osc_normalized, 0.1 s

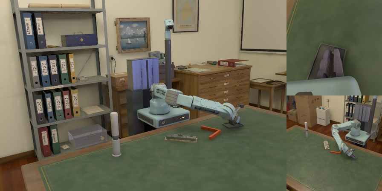R 617 247 21, -15 79 -60, 98 17 -1, 11. Base. Camera 1636 -1056 608, -84 49 -24, 51 86 -4

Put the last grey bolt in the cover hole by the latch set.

[0.001, -0.002, -0.007, 0.000, 0.000, 0.000, 0.69, 0.000, 0.000, 0.000]
